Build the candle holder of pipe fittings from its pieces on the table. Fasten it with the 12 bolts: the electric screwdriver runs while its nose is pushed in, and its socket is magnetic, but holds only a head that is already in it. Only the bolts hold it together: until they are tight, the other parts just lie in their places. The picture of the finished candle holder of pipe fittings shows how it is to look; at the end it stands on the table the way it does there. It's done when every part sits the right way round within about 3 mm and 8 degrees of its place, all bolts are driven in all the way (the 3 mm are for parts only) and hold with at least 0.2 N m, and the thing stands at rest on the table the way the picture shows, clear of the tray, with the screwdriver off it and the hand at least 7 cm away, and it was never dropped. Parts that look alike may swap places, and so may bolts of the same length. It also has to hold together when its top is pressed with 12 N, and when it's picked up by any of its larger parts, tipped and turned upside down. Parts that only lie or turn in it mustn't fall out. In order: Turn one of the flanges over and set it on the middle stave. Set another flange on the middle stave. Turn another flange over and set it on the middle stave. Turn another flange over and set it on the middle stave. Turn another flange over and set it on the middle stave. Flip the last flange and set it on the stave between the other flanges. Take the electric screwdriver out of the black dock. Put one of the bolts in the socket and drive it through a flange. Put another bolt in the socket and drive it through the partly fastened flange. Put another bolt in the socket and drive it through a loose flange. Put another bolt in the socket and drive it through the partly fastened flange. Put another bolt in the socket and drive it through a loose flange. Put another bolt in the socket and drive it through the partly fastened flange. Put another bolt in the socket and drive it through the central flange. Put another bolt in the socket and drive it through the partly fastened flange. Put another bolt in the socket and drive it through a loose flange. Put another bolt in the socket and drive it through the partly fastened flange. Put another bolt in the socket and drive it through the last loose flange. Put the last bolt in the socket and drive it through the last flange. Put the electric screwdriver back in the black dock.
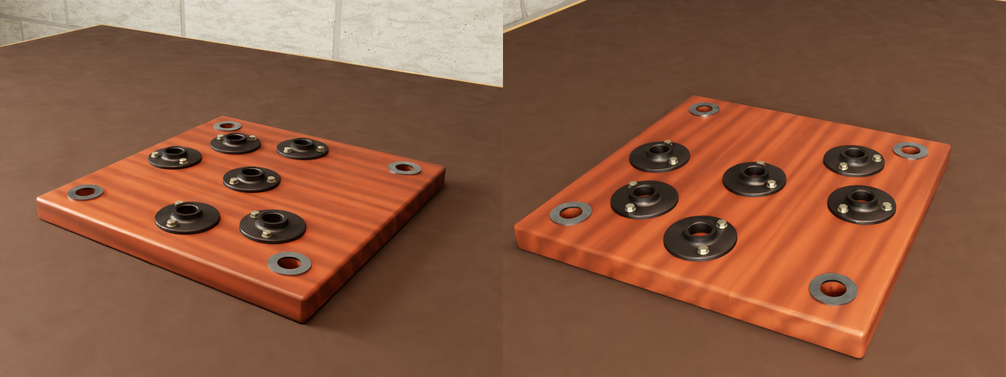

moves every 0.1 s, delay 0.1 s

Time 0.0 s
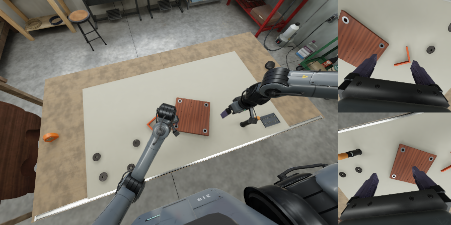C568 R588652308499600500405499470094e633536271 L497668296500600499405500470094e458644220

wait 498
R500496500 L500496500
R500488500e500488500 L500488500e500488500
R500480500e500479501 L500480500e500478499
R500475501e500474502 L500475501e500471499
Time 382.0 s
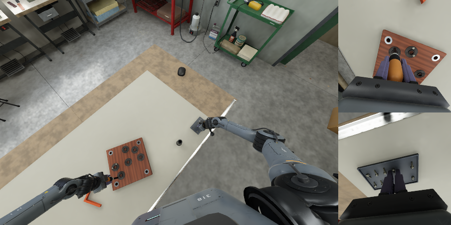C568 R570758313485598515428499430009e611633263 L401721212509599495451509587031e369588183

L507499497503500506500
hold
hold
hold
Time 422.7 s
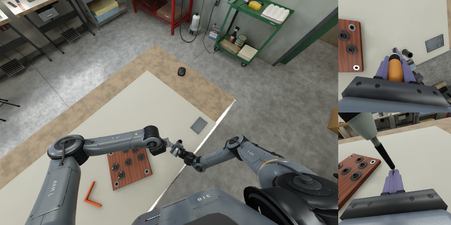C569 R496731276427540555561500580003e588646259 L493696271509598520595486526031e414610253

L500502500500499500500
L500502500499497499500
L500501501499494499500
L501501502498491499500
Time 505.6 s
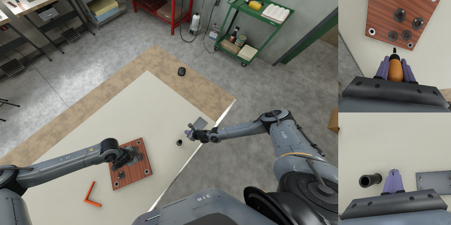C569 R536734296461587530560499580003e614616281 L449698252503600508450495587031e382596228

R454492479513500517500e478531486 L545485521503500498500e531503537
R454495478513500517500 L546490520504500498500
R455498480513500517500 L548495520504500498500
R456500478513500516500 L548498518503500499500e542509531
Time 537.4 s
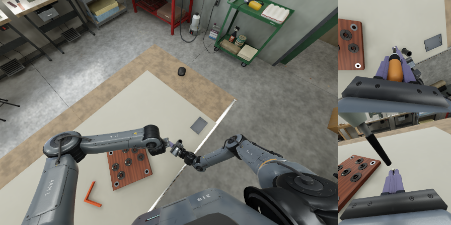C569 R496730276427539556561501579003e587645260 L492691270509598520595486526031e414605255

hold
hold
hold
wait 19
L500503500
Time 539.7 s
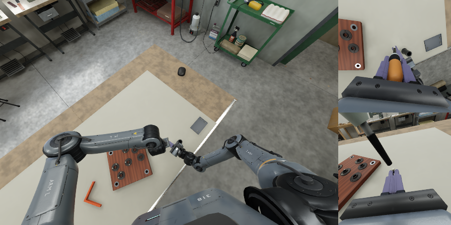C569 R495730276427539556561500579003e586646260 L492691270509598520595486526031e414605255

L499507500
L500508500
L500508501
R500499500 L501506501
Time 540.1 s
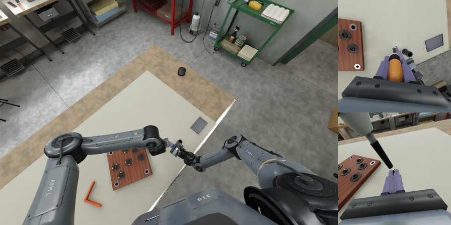C569 R495730276427539556561500579003e586646260 L492694270509598520596486526031e414607254

L500504501
L500502501
L500502500
L500501500500498500500
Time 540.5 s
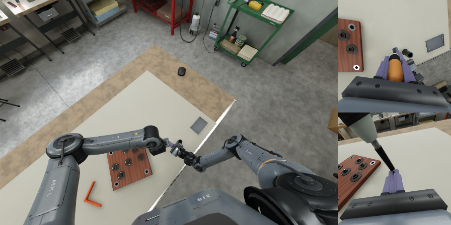C569 R495730276427539556561500579003e586646260 L492696271509598520595486526031e414608254

L501501501500495499500e502499501
L501501503499492499500
L501500504497489499500
L502500505495486499500
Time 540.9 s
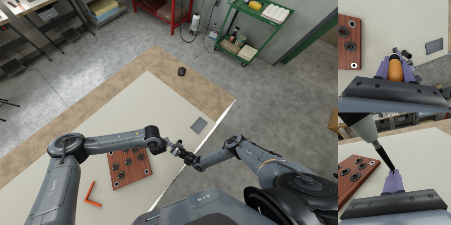C569 R495730277427539556561500579003e586646260 L493697271508598519592485535031e415608254

L504499507493483500500e514498508
L505499508492480501500e520489516
L505499508492477501500e521483518
R500499500500499500500 L504500507492475502500e521480517
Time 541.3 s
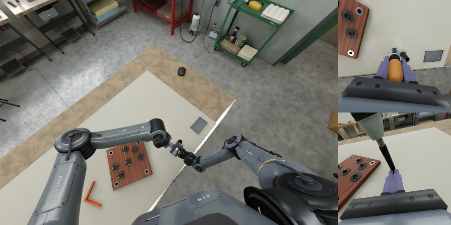C569 R495730276427539557561500579003e586646260 L494696274504599511582491557031e421606258

L504500507493473502500e521478516
L503500505496472501500e513488509
L501499502499471500500e504496503
L500500500500470499500e501496502
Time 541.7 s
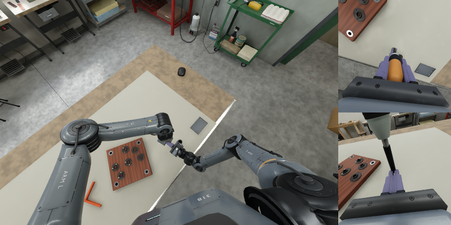C568 R496730276427539556561500579003e586646260 L495697277499600501547499588031e429599264

L500500500500469499500
L500499500500469500500e500501500
L500500500500469500500e502496502
L500500500500470499500
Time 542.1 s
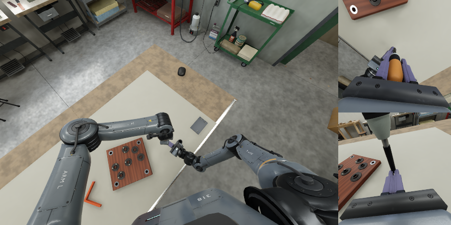C569 R495730276427539556561500579003e587645260 L495696276499600501502499600031e430598265

L500500500500470499500
L500501500500472500500e501500500
L500501501500475500500e503493503
L500500501500484500500
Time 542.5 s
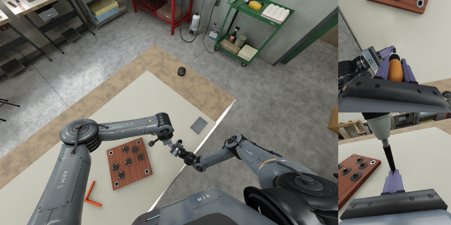C569 R496730276427539556561500579003e586645260 L495697276499600501459499591031e430599264

L499500500
hold
hold
hold
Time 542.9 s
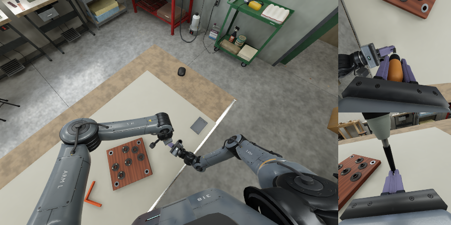C569 R490727279427539556561500580003e580642262 L489694279499600500450499587031e424595267

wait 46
R500500500500500500515
R500500500500500500507
hold
hold
hold
hold
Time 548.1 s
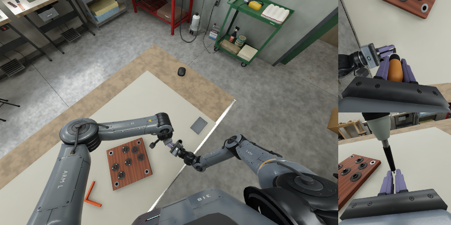C569 R489727279427539556561500580009e580642262 L489694279499600500450499587031e424595267

hold
R502500499 L500498500
R505501497 L499496501
R511501496499500499500 L494495501499500500500
R517500497496500496500e514493511 L486496500498500499500
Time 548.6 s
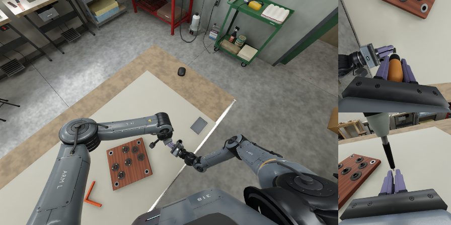C569 R491727278427539556561500580009e581642262 L489693279499600501450499587031e424595267

R527500503492500491500 L475500500497500499500
R537501509488501487500 L465505502497500499500
R545501515484501482500 L457509501496500499500e467496487
R547502519481501479500 L452512499495500499500
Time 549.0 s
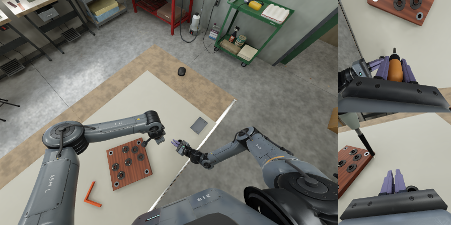C568 R511731277435558549562502579009e597638268 L482697277501600496450504587031e420597262

R549504522480501478500 L450512500495500499500
R550507521479501477500e522457526 L449513499495500499500
R551512520480502477500 L449513498495499498500
R551516521481502477500 L450512498496499499500
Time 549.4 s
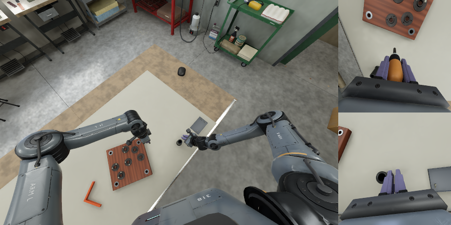C569 R532733286461588528564504577009e612619281 L460703276503599488451512586031e406596254

R551520520480502477500 L452513497496500499500e481497486
R550521520481503477500 L455513498495500499500
R545522518483503479500 L458513500496500499500
R539522514485502482500 L463516499497500499500
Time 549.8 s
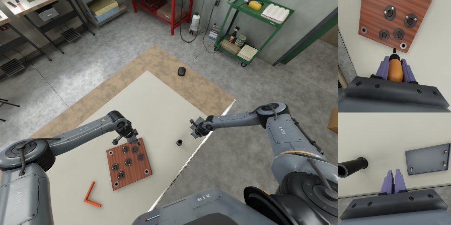C568 R554742295493600503568503574009e608613287 L439709275505598481450519585031e397595247

R531521509488501485500 L472517499498500499500
R522519507492501489500 L480516500498500500500
R514515504495501493500 L486512500
R508510501497501496500 L492507501
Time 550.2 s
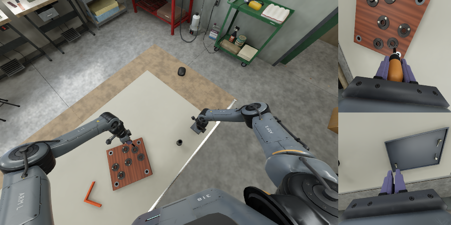C568 R566750299512598488569501572009e596618290 L427716275506597477451523584031e395598245

R503505501499500498500 L496503501
hold
hold
L501499500499500500500
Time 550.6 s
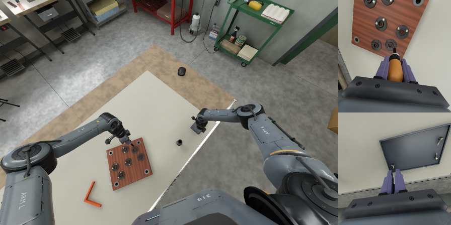C569 R568752299515598486569500572009e592621290 L426718275506597478451522584031e396599245

hold
hold
hold
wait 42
R500502500 L499501498
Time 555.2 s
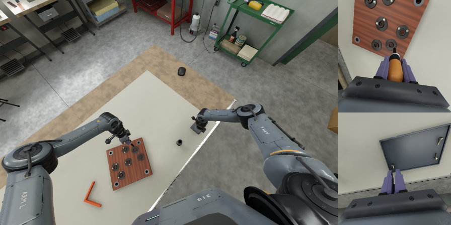C569 R568752299515598486569500572009e592621290 L426718275506597477451523584031e396599245

R501506499 L497503495
R501508498 L497504495
R501508499 L498504498
R500507500 L500503501
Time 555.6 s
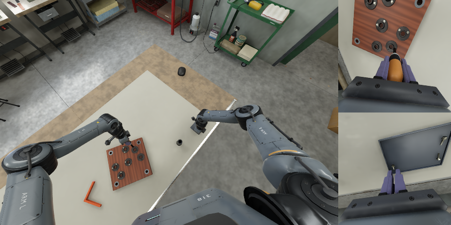C569 R568755299515598486569500572009e590622289 L425719273506597477451523584031e396600244

R499505501 L500502501
L499502501
R501501501 L499501502
R502500501 L500501502501500500500
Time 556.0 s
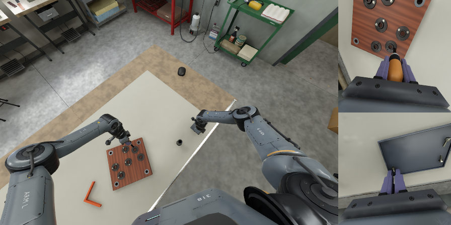C569 R568757299515598486569500572009e589624288 L425721274506597476451523584031e397601244

L500501501502500500500
R501500501 L500500497504500501500e494495496
L501498494507500502500
R499501501 L502497492509500503500
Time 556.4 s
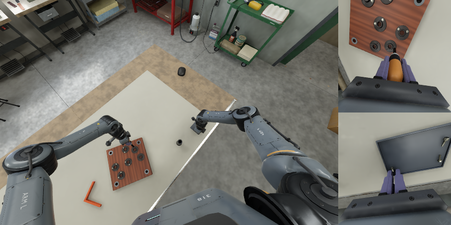C569 R569757300515598486569500572009e589624288 L425721274505598479451521585031e396600244

R499503499 L503498490510500503500
R499503499 L503499490510500503500
R499503500 L503499489510500503500
L502499492507500502500
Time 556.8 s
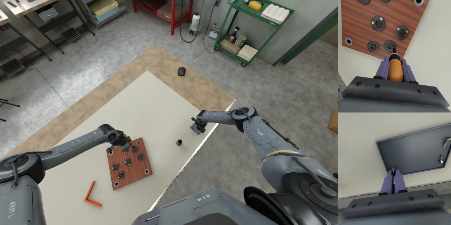C569 R569758299515598486569500572009e588625288 L427721269500600496450504587031e389599237

L500500496503500501500
L500500499
hold
hold
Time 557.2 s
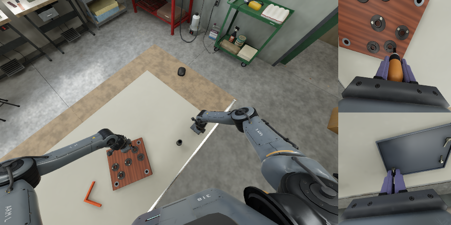C569 R569758299515598486569500572009e587625288 L427721267499600500450499587031e386599233

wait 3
R499501500500500500491
L499501500
L500502500
L500503499
L499503499
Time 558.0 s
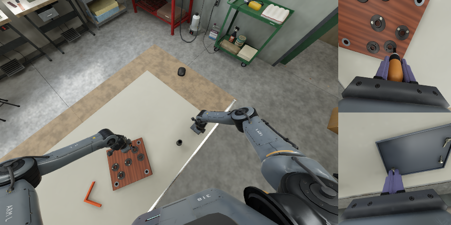C568 R569758300515598486569500572003e587625288 L427722267499600500450499587031e387599233

L499504499
L499505499
L500504499
L500504499
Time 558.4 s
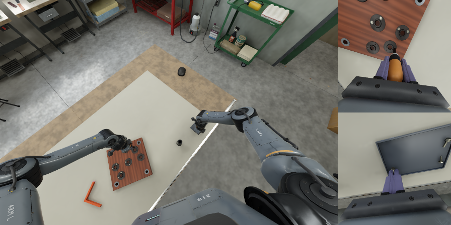C568 R569758300515598486569500572003e587625287 L427723267499600500450499587031e387600233

hold
L499504499
R500500499 L499505499
R500497499
